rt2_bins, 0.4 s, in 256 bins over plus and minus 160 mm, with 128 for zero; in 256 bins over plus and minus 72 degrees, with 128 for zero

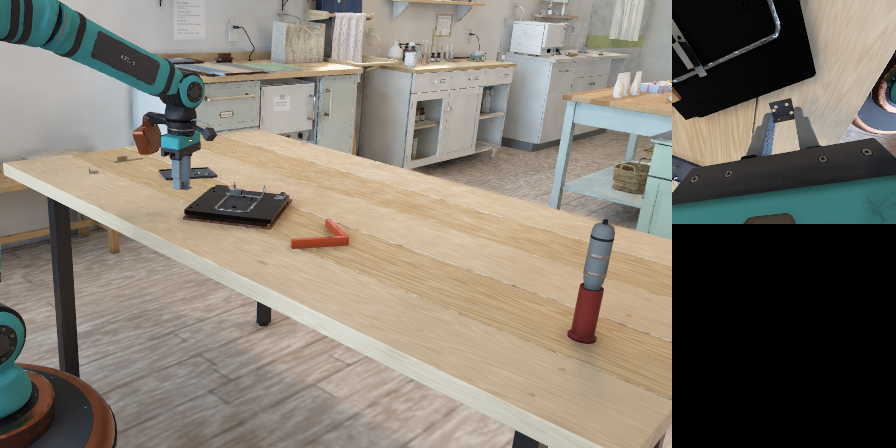R 587 78 832, 0 1 -100, -90 -44 -1, 28. Base. Camera -365 -1248 1297, 72 62 -32, 67 -74 7

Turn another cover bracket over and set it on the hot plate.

0 125 103 111 128 128 137 254 128 128 128
